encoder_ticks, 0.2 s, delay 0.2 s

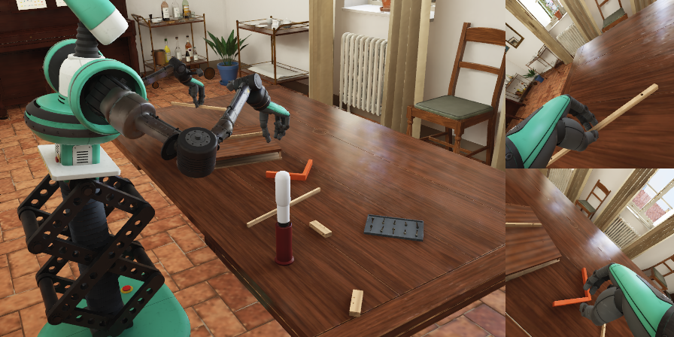R joints 54 61 -39 115 55 -74 32, 540 -239 150, 1 1 -100, 98 18 1, 23, tips 15 28 124, 24 66 126, 6 65 125, -10 40 66, -21 39 60. L joints 41 44 -7 76 27 -72 26, 609 510 62, -1 0 -100, -86 -51 1, 3, tips 16 -36 125, 24 -55 126, 6 -54 126, -10 -41 60, -21 -40 55. Torso joints 204. Base. Camera -226 -1484 706, 44 80 -41, 87 -50 -4
2658,2743,1604,3361,2677,1207,2416,23,15,28,124,24,66,126,6,65,125,-10,40,66,-21,39,60,2513,2550,1965,2908,2358,1224,2340,3,16,-36,125,24,-55,126,6,-54,126,-10,-41,60,-21,-40,55,204,0,0,2048

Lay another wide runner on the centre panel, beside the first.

2658,2743,1604,3361,2677,1208,2416,23,15,28,124,24,66,126,6,66,126,-10,40,65,-21,39,59,2547,2544,1959,2905,2253,1119,2499,0,16,-41,123,24,-52,125,6,-51,125,-10,-41,60,-20,-39,55,204,0,0,2048
